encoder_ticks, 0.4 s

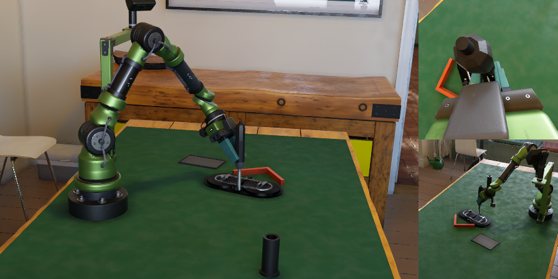R joints -33 25 17 112 -80 65 105, 383 210 878, 56 -34 -76, -53 -85 -1, 28. Camera 495 -1532 1449, -11 95 -29, 99 12 3
1670,2330,2238,3326,1142,2784,3248,28

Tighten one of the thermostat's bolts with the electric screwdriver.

1696,2327,2246,3310,1182,2773,3197,0
